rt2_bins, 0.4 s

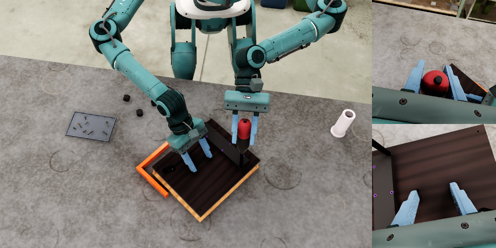R 646 -142 826, 46 37 -81, 63 -78 0, 56. L 686 -44 1001, 83 -17 -53, -25 -96 -8, 34. Base. Camera 1154 -239 1830, -54 6 -84, 10 100 0

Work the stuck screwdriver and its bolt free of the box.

0 128 128 128 128 128 128 125 129 126 127 129 128 128 233 128 128 128
